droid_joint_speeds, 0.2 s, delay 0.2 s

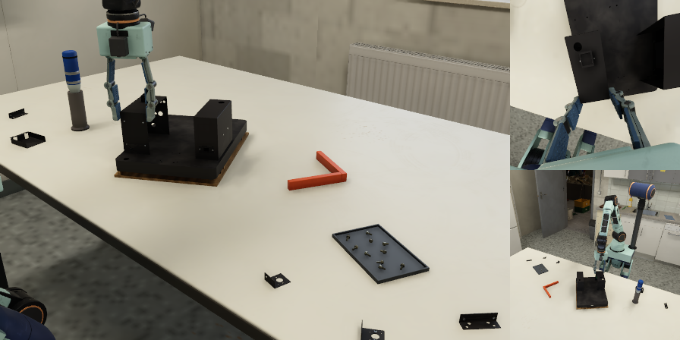R joints 40 20 41 122 -19 44 -23, 425 -26 140, 1 1 -100, 59 -81 0, 61. Torso joints 305. Base. Camera -207 -976 514, 66 62 -42, 68 -73 0

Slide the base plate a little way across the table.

[0.07, -0.06, 0.04, 0.09, 0.04, -0.05, -0.15, 0.63, 0.001, 0.000, 0.000, 0.00]
